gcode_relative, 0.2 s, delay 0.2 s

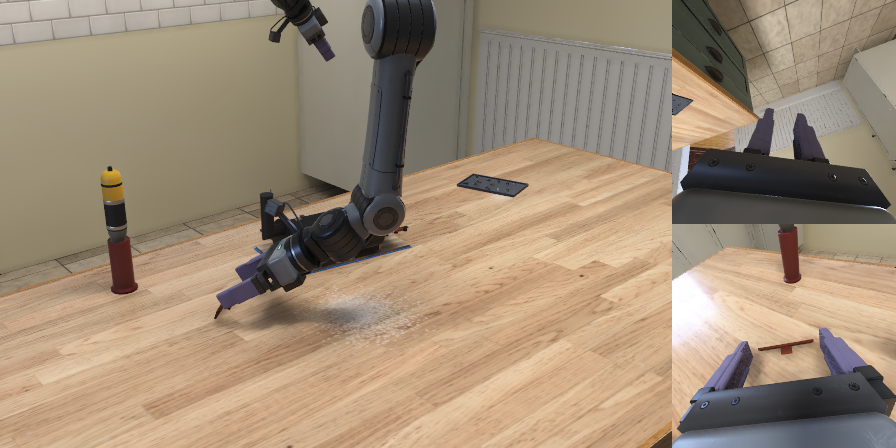R -252 -237 44, -55 66 -51, 77 64 0, 94. L 411 329 290, 64 6 -77, 35 86 36, 30. Base. Camera -886 -1274 647, 59 71 -38, 77 -64 -1

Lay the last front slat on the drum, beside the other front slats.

T1 G91 G1 X-3.7 Y4.3 Z-8.1 A-0.1 B-0.2 C0.0 S94.0
